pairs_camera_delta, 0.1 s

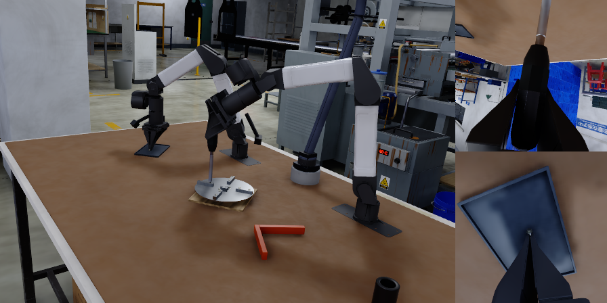R -304 -16 1640, -6 94 32, -94 -16 29, 1. L -51 -49 1242, -81 46 36, -25 28 -93, 29. Camera 531, 6 -95 -31

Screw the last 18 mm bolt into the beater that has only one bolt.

R: position x=+0 y=+0 z=+0 rotation rx=-0.1 ry=-0.1 rz=-0.1 grip=-1 | L: position x=+0 y=+3 z=+1 rotation rx=+0.0 ry=-0.1 rz=+0.1 grip=-11
